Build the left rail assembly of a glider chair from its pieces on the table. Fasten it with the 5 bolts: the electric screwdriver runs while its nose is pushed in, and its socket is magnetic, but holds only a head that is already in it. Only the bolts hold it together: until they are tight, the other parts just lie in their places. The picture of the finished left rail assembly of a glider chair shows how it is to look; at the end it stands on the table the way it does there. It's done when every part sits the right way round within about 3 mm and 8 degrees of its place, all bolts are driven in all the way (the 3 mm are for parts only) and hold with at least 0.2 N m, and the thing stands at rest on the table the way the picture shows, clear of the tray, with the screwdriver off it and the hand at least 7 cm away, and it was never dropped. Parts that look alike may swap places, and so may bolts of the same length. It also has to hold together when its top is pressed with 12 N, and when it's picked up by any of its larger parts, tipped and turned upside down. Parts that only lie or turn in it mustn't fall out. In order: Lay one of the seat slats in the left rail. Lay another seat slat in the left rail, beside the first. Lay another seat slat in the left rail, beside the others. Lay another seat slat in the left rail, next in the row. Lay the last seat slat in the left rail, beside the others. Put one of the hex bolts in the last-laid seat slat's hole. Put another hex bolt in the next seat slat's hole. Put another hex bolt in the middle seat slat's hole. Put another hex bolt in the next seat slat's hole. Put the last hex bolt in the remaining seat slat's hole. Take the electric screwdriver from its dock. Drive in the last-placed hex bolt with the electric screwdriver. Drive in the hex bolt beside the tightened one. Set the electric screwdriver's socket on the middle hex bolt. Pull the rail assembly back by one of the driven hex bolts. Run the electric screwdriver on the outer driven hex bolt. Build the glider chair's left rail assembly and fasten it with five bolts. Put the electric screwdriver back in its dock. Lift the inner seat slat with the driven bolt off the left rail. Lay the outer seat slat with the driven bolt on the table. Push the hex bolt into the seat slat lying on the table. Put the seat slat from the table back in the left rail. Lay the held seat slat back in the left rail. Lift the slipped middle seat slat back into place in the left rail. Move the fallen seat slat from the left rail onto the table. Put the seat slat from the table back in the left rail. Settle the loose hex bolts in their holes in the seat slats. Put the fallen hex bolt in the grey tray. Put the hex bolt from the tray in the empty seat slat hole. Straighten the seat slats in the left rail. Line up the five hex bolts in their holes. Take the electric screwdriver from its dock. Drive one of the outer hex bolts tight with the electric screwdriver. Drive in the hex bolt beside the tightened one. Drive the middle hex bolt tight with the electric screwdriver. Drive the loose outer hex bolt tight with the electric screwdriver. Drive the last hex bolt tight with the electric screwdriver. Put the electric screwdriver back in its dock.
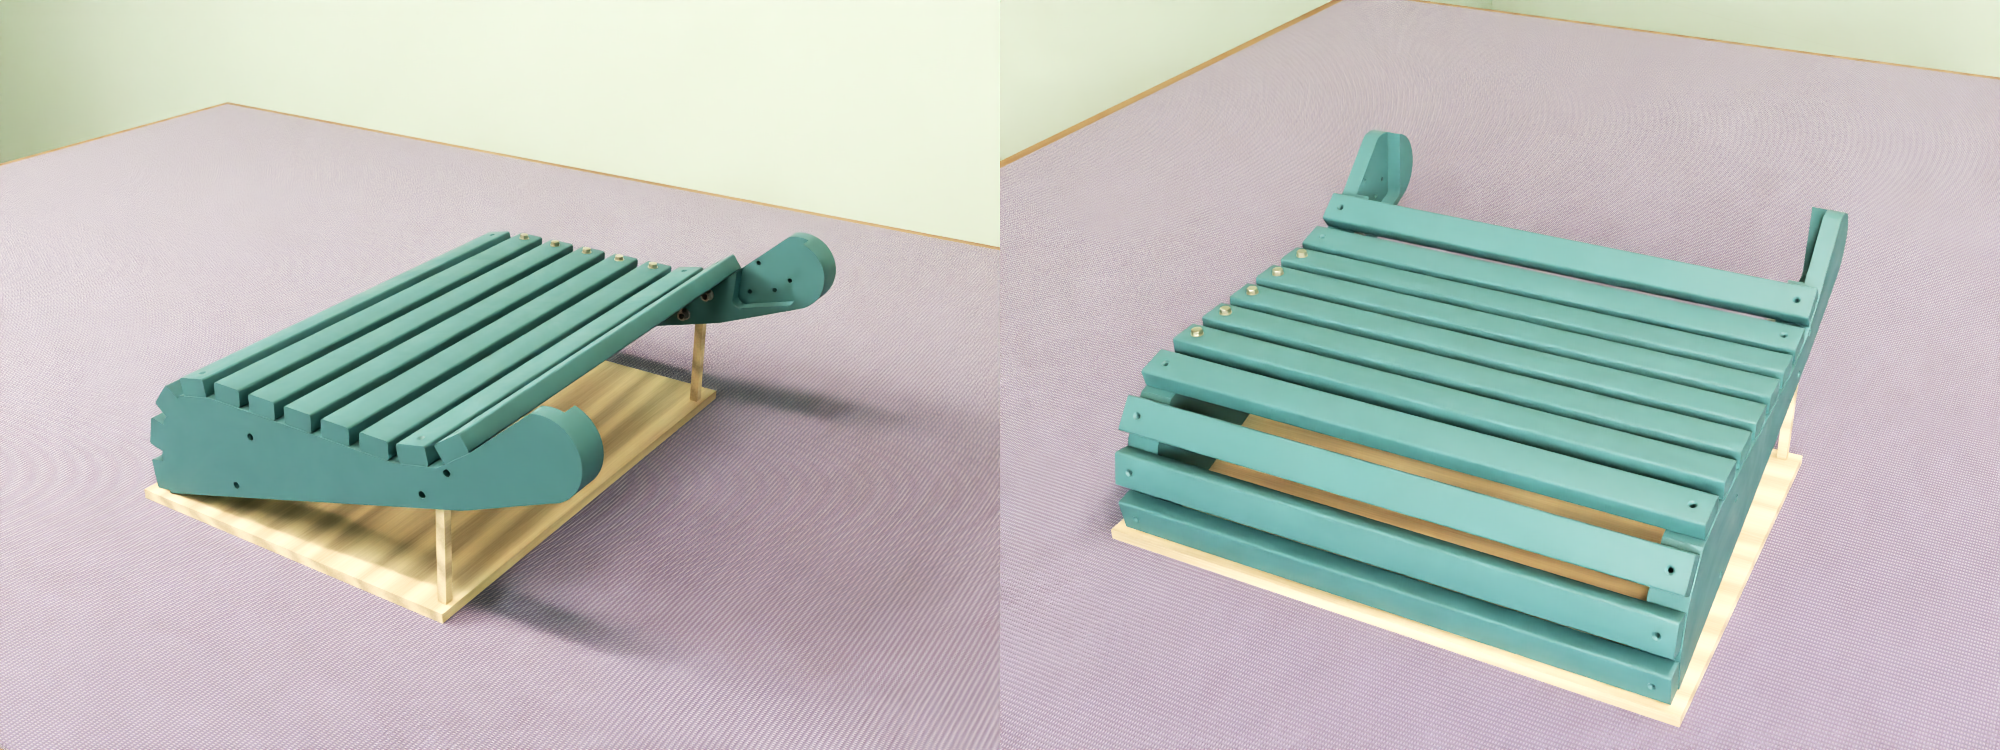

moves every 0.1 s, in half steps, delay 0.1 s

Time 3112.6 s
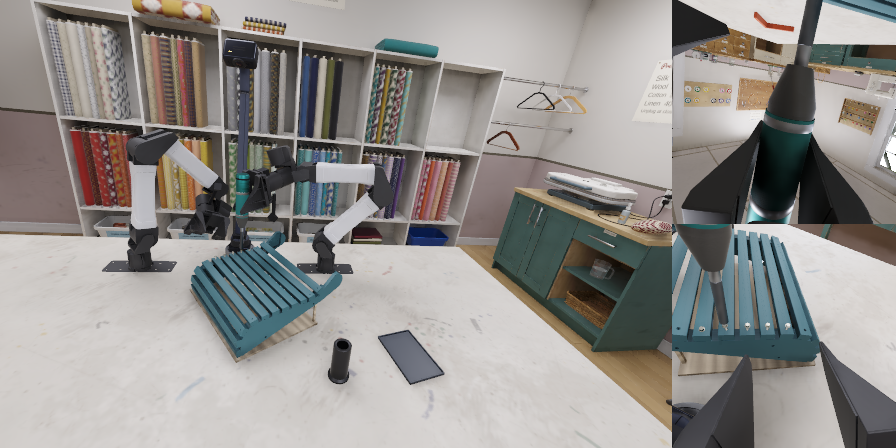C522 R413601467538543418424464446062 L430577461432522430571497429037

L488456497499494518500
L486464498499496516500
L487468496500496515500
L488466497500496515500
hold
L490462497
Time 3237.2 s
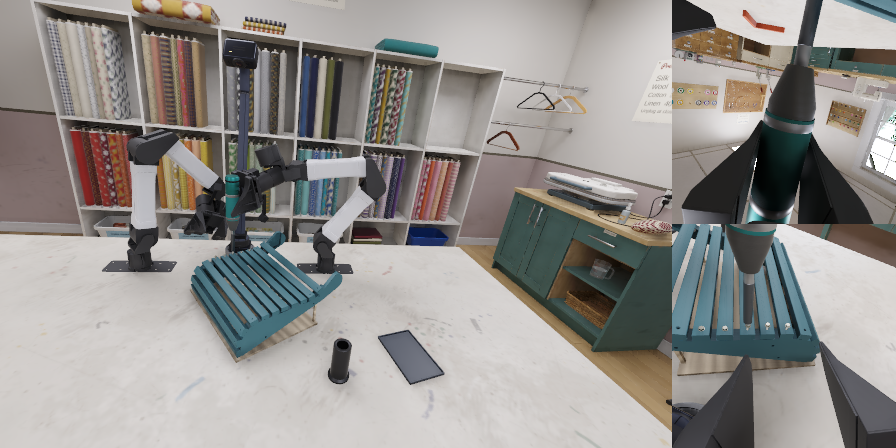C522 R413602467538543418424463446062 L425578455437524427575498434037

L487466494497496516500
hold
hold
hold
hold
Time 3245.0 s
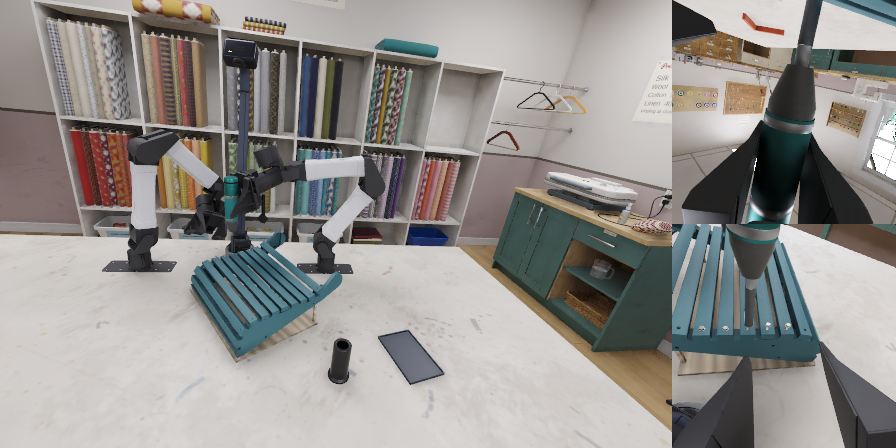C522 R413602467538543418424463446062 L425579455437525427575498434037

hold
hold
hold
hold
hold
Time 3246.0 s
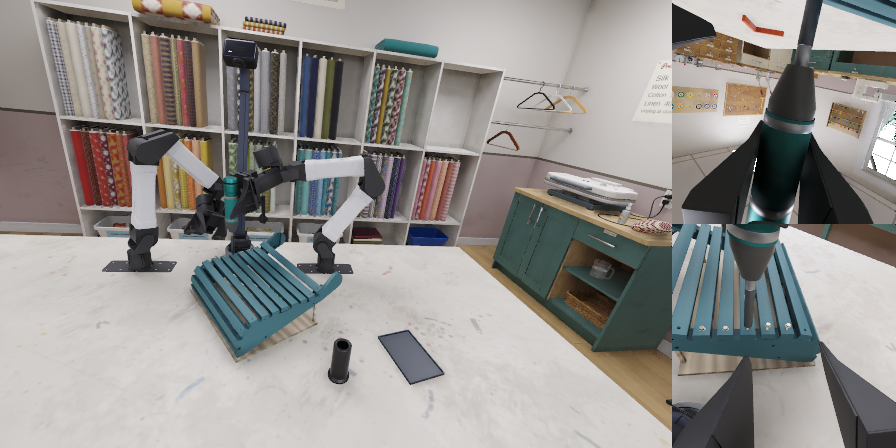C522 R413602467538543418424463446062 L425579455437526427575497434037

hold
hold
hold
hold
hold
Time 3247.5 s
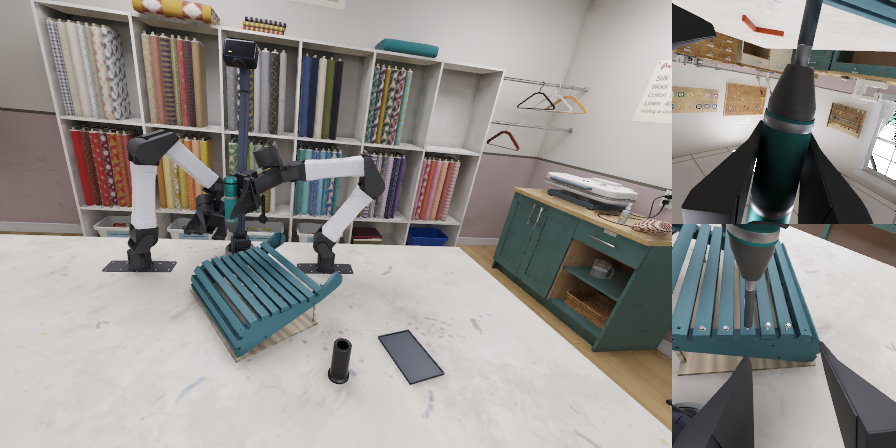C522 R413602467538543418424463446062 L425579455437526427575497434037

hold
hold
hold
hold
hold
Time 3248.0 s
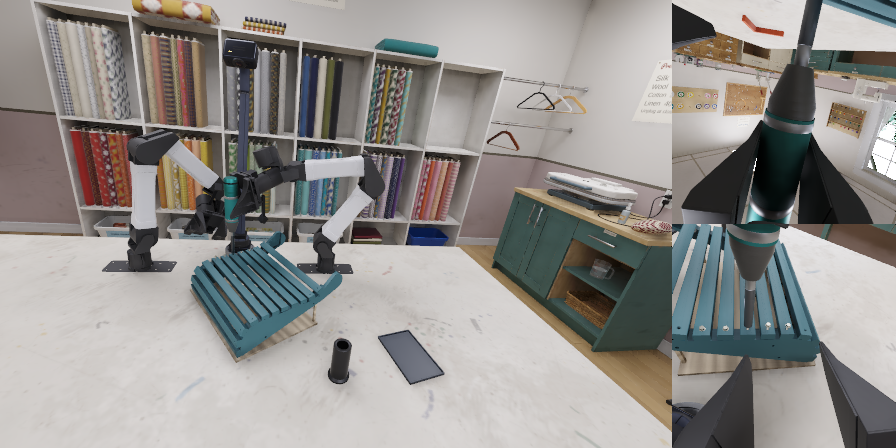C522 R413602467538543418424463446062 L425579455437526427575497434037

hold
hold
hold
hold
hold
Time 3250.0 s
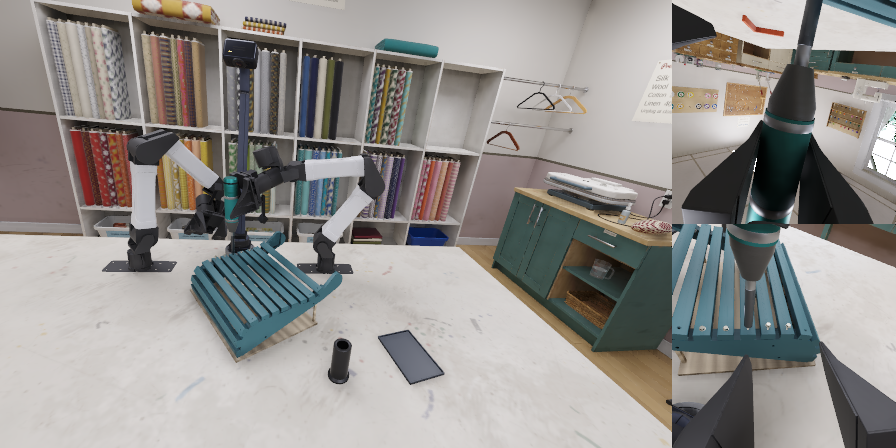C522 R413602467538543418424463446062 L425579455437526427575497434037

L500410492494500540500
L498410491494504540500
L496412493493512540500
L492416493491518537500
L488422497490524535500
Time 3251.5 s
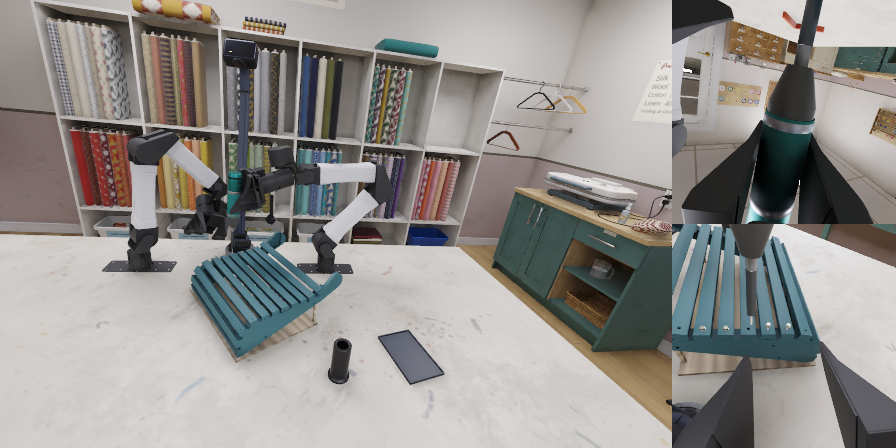C522 R413602467538543418424463446062 L426574455418519446555499417037

hold
hold
L490424497
hold
hold
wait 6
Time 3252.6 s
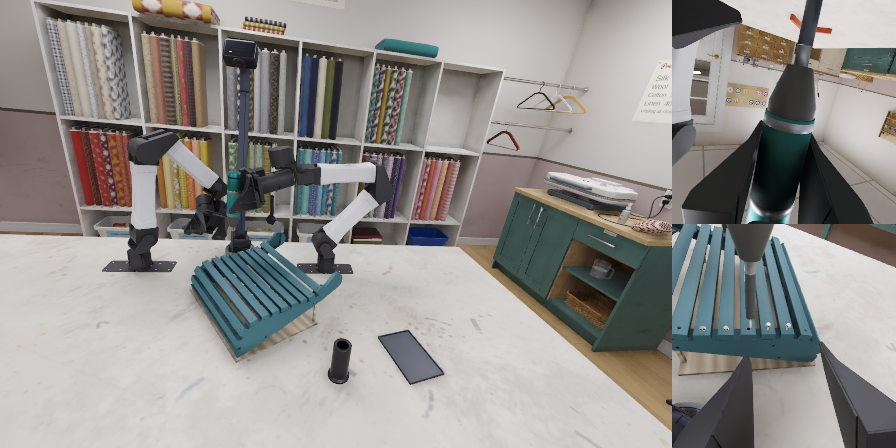C522 R413602467538543418424463446062 L425574456416519449552499415037

hold
hold
hold
hold
hold
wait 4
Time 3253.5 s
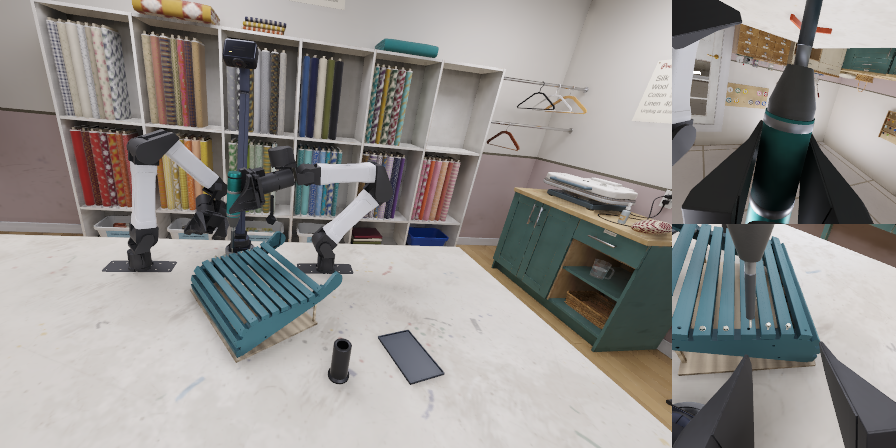C522 R413602467538543418424463446062 L425574456416519449552499415037

hold
hold
hold
hold
hold
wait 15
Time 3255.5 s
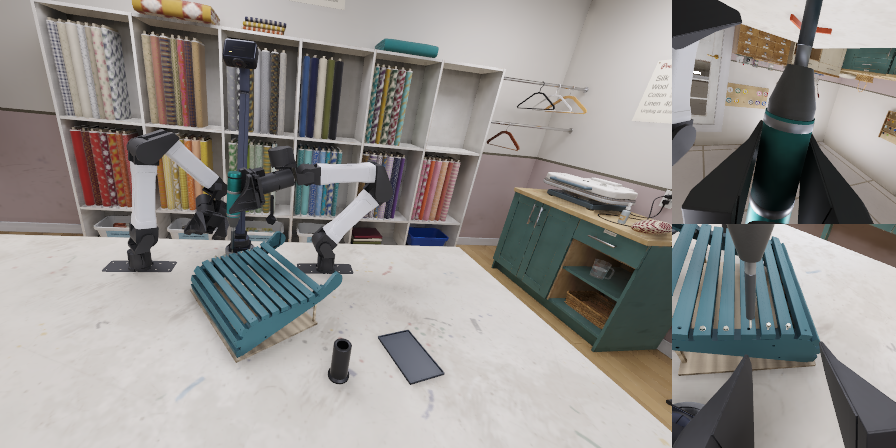C522 R413602467538543418424463446062 L425574456416519449552499415037

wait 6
L491424495492500529500
L495432496494500527500
L497440497495498526500
L492450498498498522500
L489460495499498518500
L485464494
L483468493497498516500
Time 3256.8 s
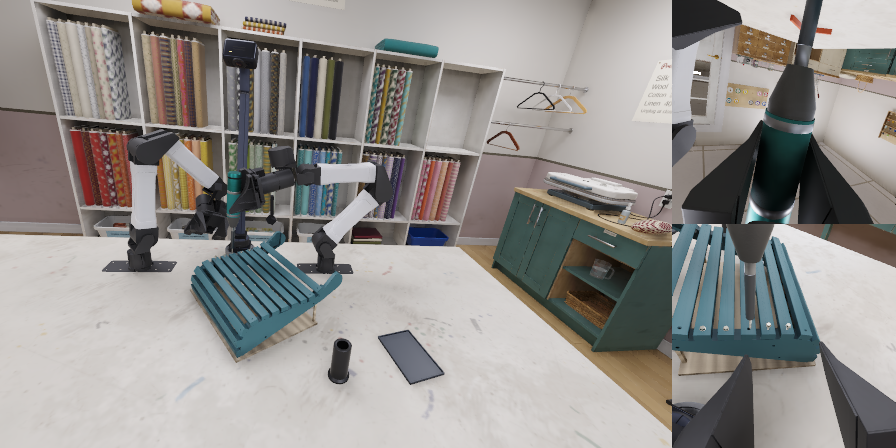C522 R413602467538543418424463446062 L425575456416520449552499415037

L483474493498498514500
L485476494499498512500
L486470492
L482462491496498513500
hold
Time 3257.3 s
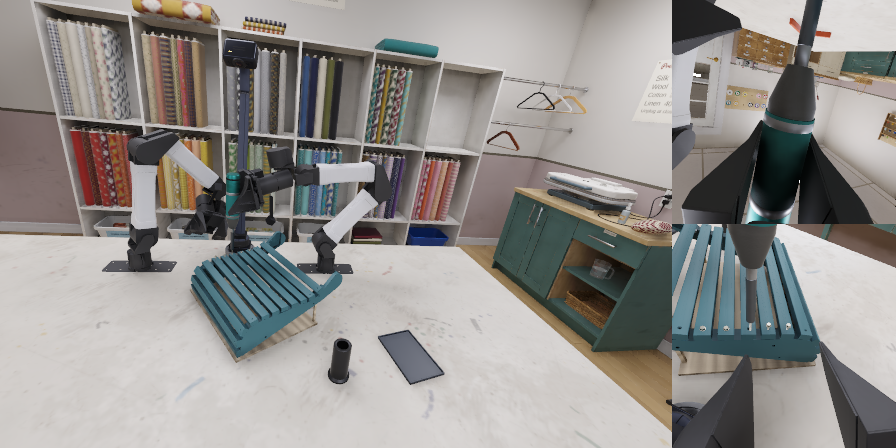C522 R413602467538543418424463446062 L424576456417521449552499415037

L484460491
L488460492496500513500
hold
hold
hold
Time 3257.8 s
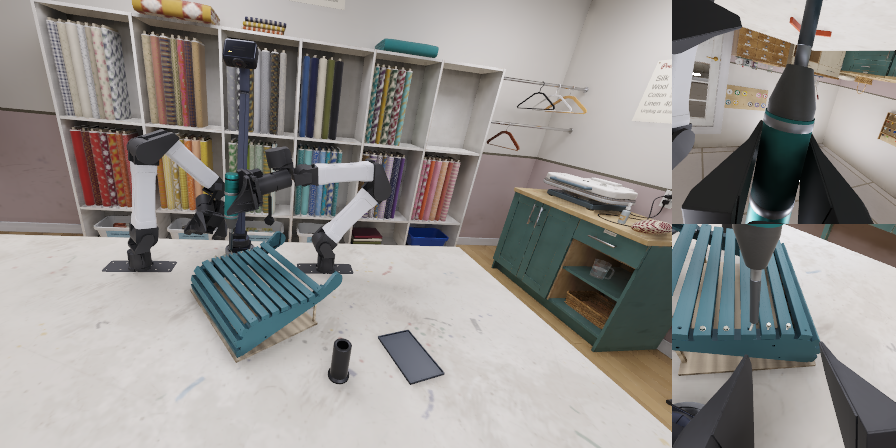C522 R413602467538543418424463446062 L424576456417521449552499415037

hold
hold
hold
hold
hold
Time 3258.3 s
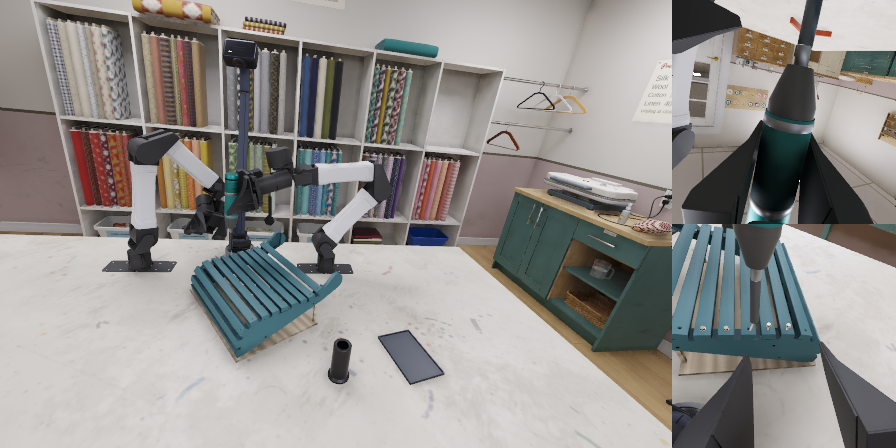C522 R413602467538543418424463446062 L424576456417521449552499415037

hold
hold
hold
hold
hold
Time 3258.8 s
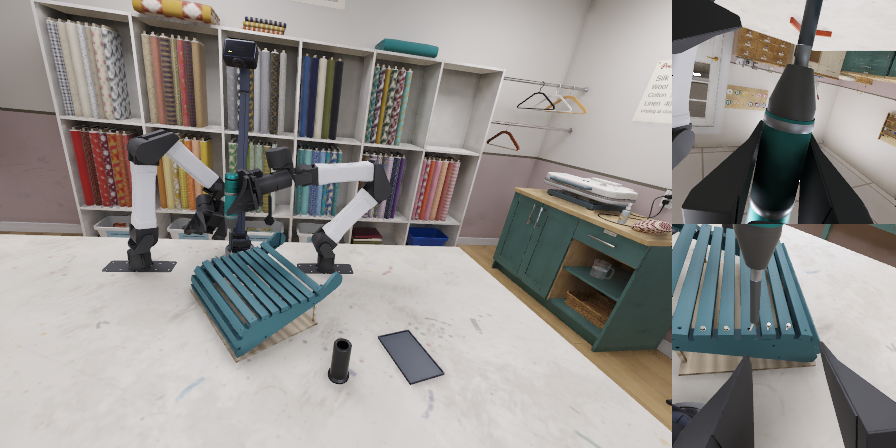C522 R413602467538543418424463446062 L424576456417521449552499415037

hold
hold
hold
hold
hold
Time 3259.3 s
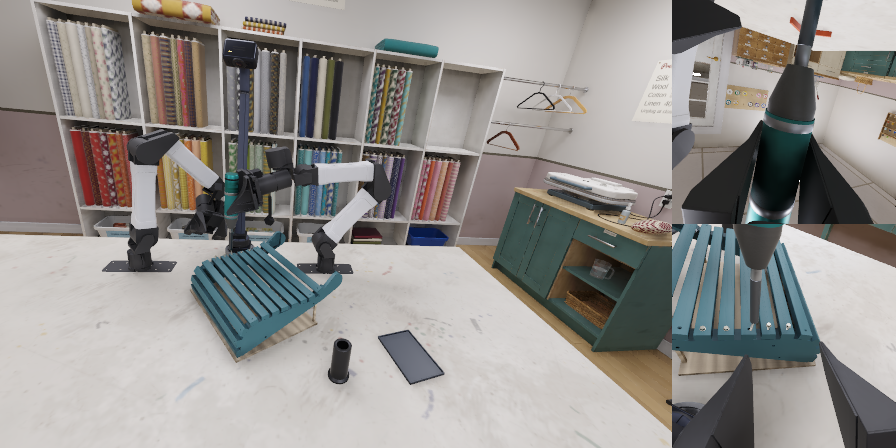C522 R413602467538543418424463446062 L424576455417521449552499415037

hold
hold
hold
R503494503495496503500
hold
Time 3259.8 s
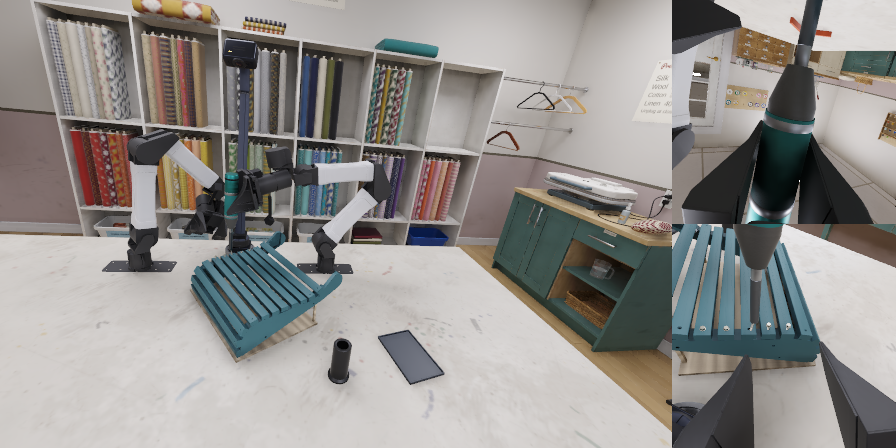C522 R413602467538543418424463446062 L424576455417521449552499415037

hold
hold
hold
hold
hold
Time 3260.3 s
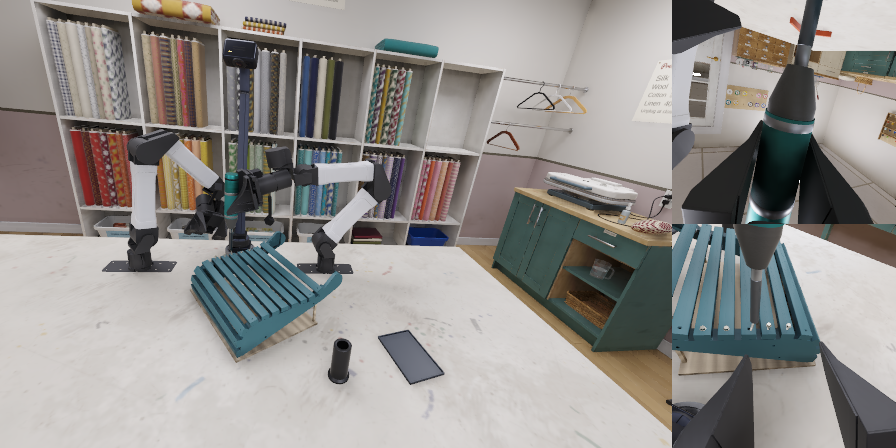C522 R413601467538543418425463446062 L424576455417521449552499415037

hold
hold
hold
hold
hold
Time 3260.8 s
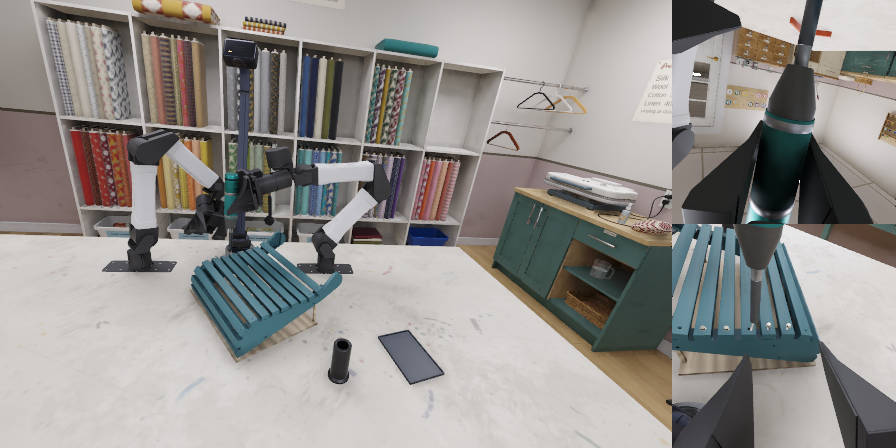C522 R413601467538543418425463446062 L424576455417521449552499415037

hold
hold
hold
hold
hold
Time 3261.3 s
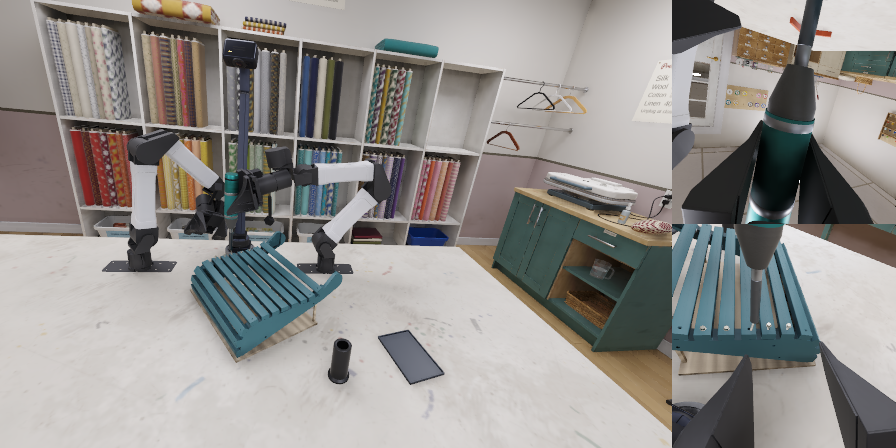C522 R413601467538543418425463446062 L424576455417521449552499415037

hold
hold
hold
hold
L491458495495500515500
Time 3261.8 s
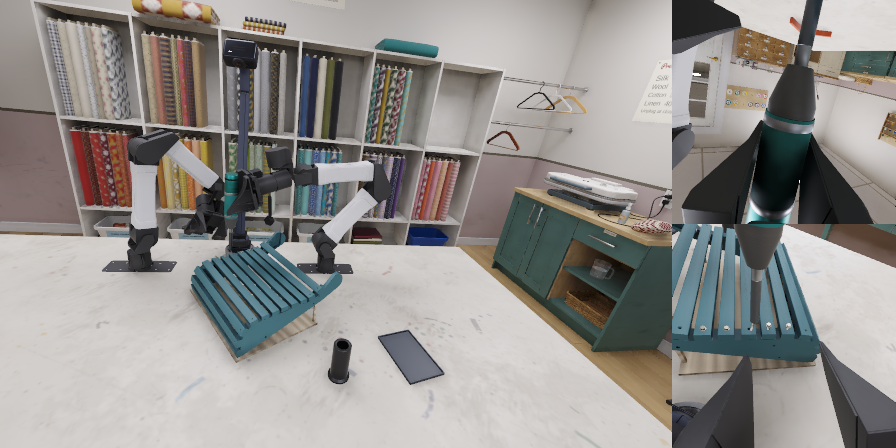C522 R413601467538543418425463446062 L424576455417521449552499415037

L497444497494500521500
L502432501491500524500
L506430502490502526500
L507432504
hold
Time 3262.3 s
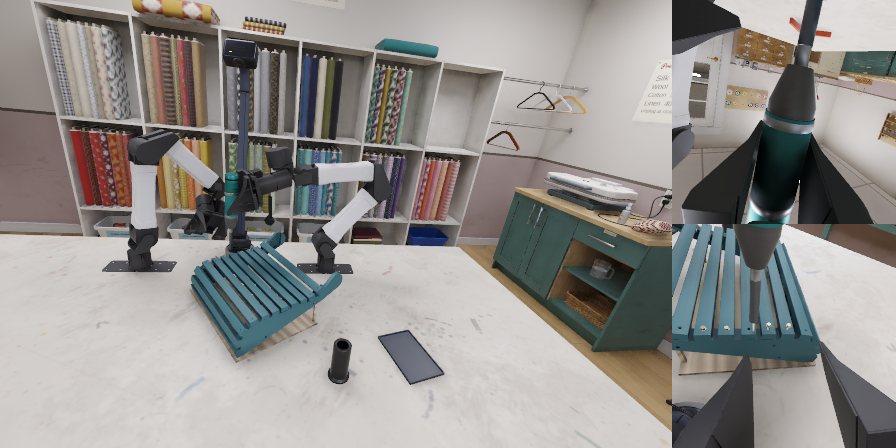C522 R413601467538543418425463446062 L424575456417521449552499415037

L501434502491502524500
hold
hold
hold
hold
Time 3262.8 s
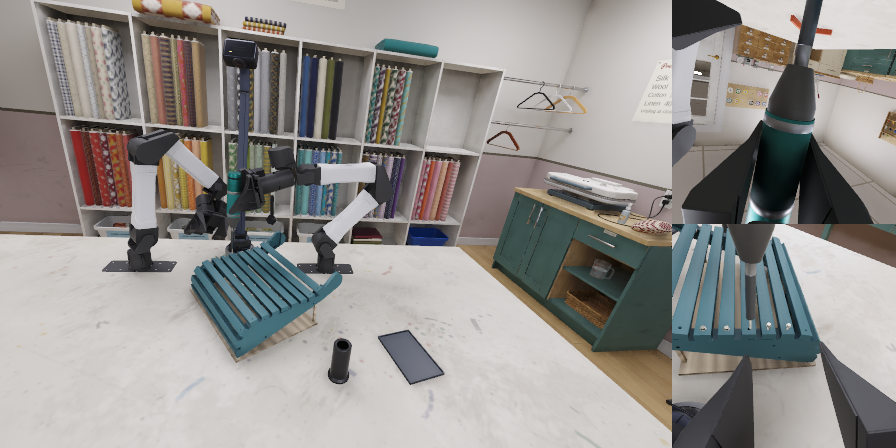C522 R413601467538543418425463446062 L425575456416520449552499414037

hold
hold
L494438498
hold
hold
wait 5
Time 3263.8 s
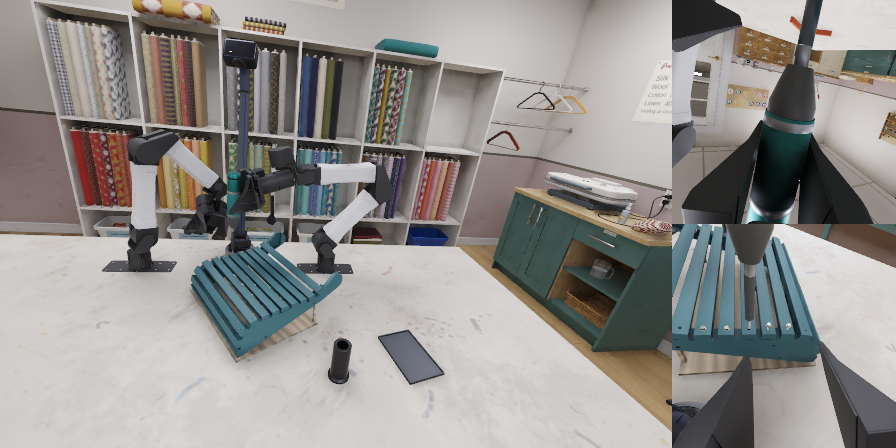C522 R413601467538543418425463446062 L425575456416520449552499414037

hold
hold
hold
hold
hold
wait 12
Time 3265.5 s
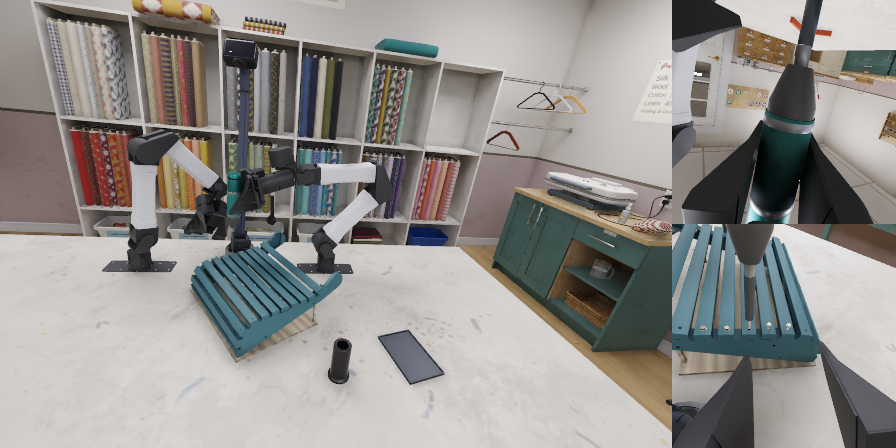C522 R413601467538543418425463446062 L425575456416520449552499414037

hold
hold
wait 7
L491430495490500526500
L485420494492500529500
L481420492
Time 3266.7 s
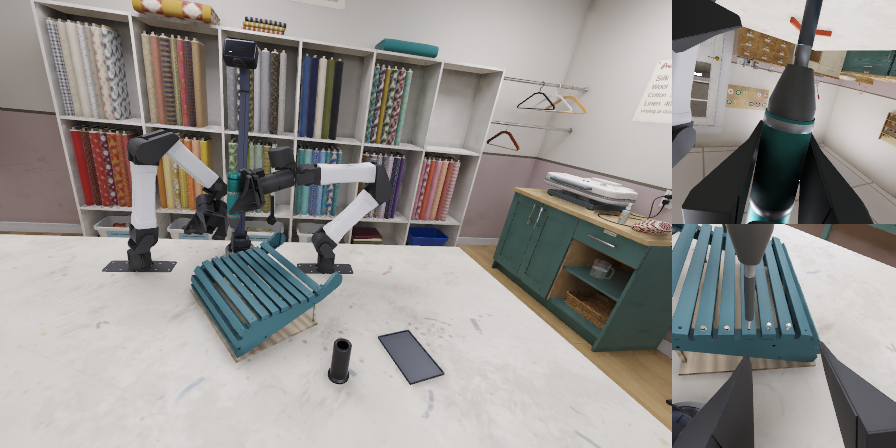C522 R413601467538543418425463446062 L425575456416520449552499414037

L481422492
L479426492
L479426494492500527500
L479432492493500525500
L479442492494500521500
L481450492494500519500
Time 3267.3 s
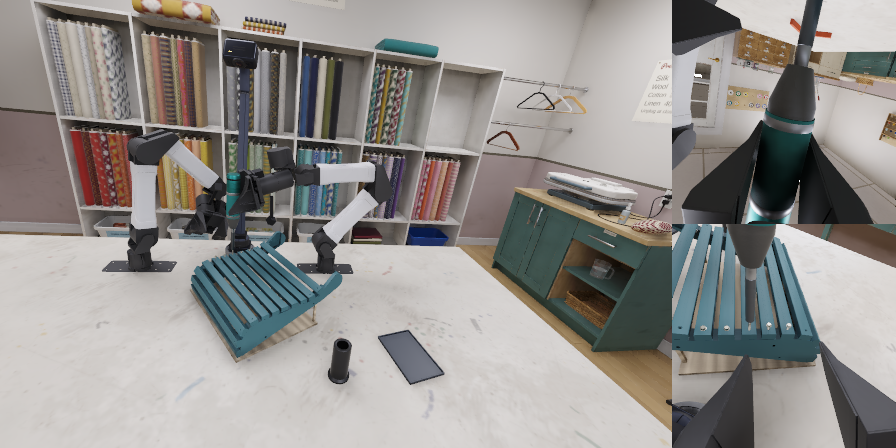C522 R413601467538543418425463446062 L425576456416521449552499414037

L483460493495500515500
L485462494
L487462494496500513500
hold
hold
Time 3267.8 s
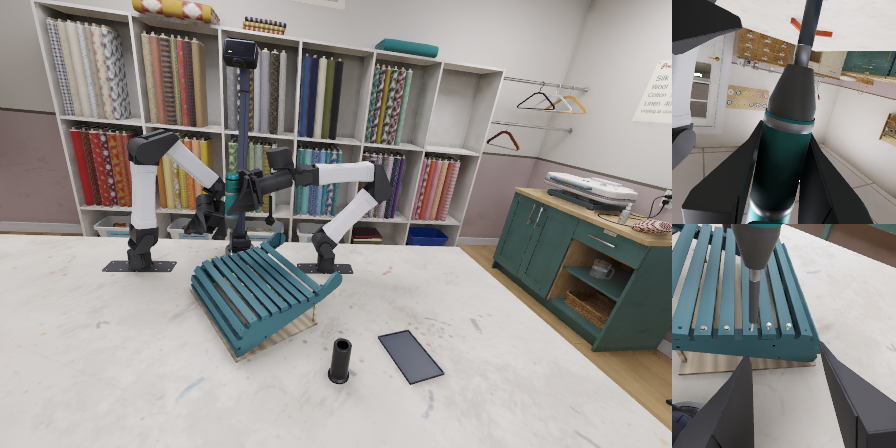C522 R413601467538543418425463446062 L424576456416520449552499414037

hold
hold
hold
hold
hold
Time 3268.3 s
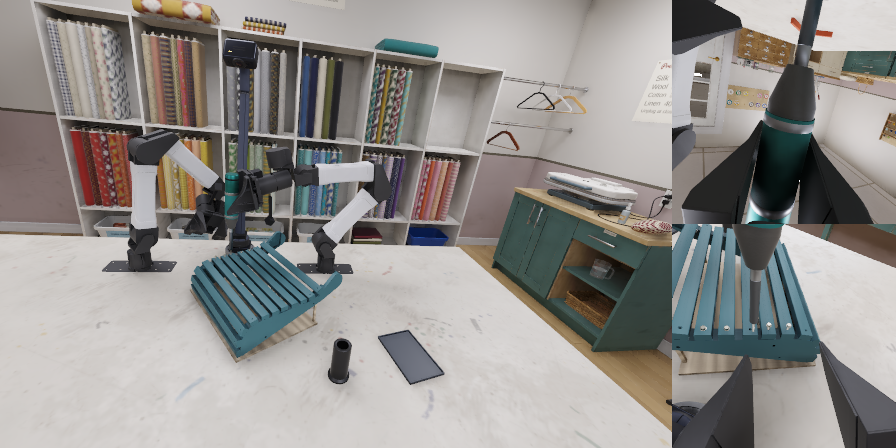C522 R413601467538543418425463446062 L424576456416520449552499414037

hold
hold
hold
hold
hold
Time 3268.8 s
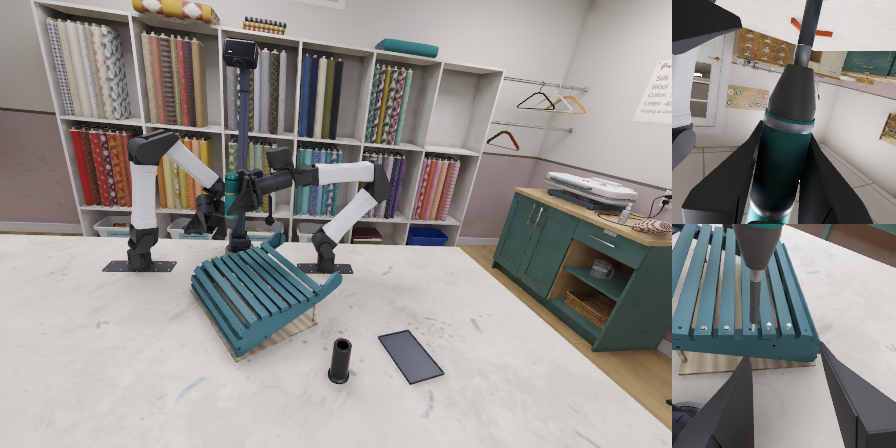C522 R413601467538543418425463446062 L424576456416520449552499414037

hold
hold
hold
hold
hold
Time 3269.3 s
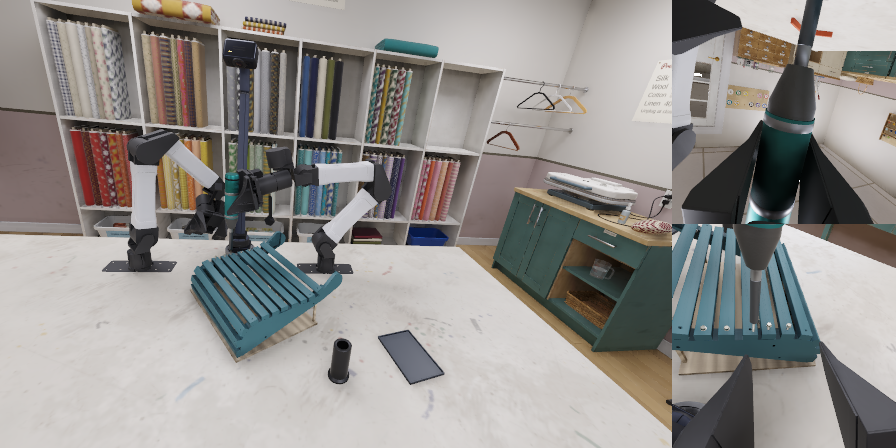C522 R413601467538543418425463446062 L424576456416520449552499414037

hold
hold
hold
hold
hold
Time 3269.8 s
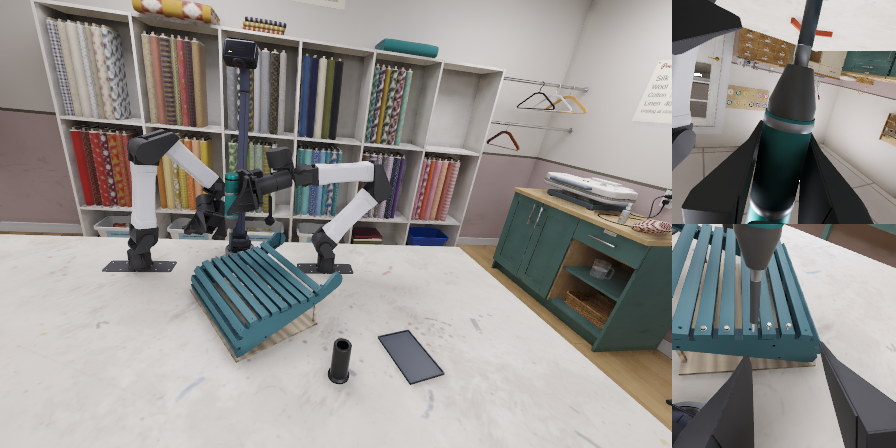C522 R413601467538543418425463446062 L424576456416521449552499414037

hold
hold
hold
hold
hold
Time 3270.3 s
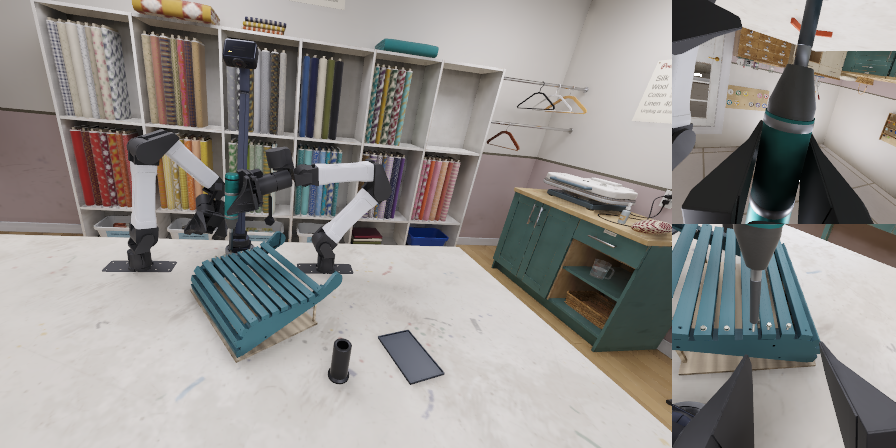C522 R413601467538543418425463446062 L424576456416521449552499414037

hold
hold
hold
hold
hold
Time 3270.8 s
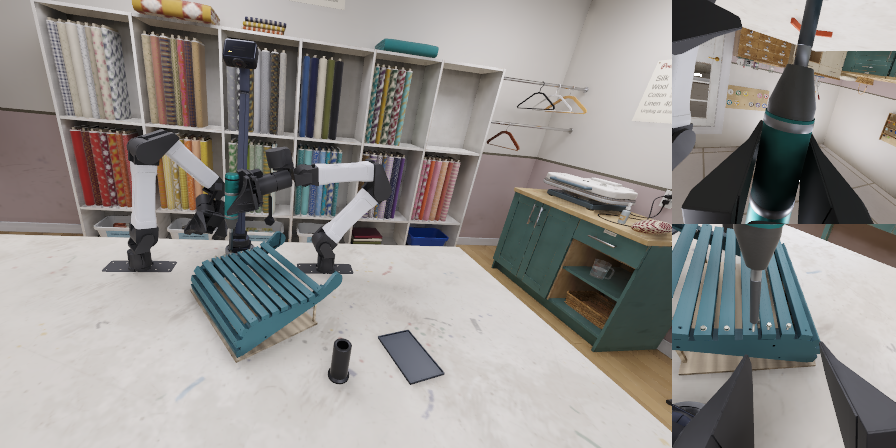C522 R413601467538543418425463446062 L424576456416521449552499414037

hold
hold
hold
hold
hold
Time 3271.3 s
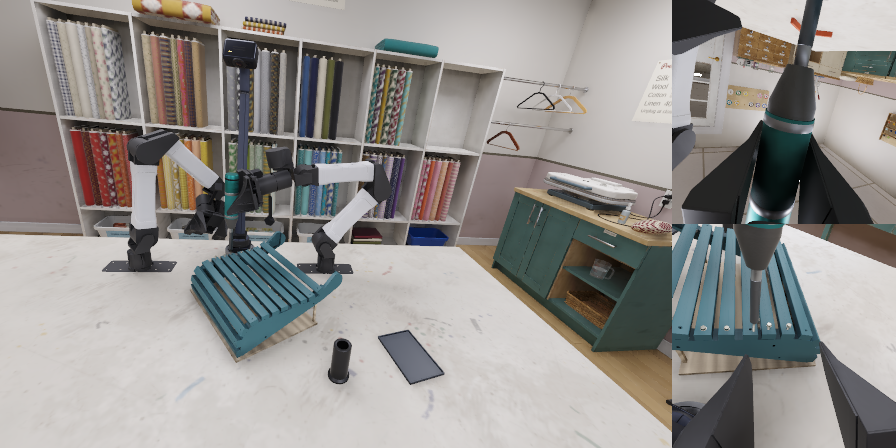C522 R413601467538543418425463446062 L424576456416521449552499414037

hold
hold
hold
hold
hold
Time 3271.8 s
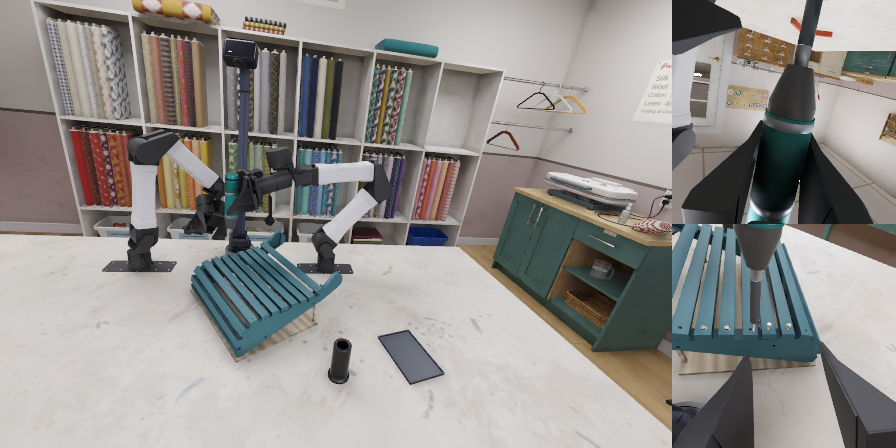C522 R413601467538543418425463446062 L424576456416521449552499414037

hold
hold
hold
L494446498494500519500
L499424502490500526500
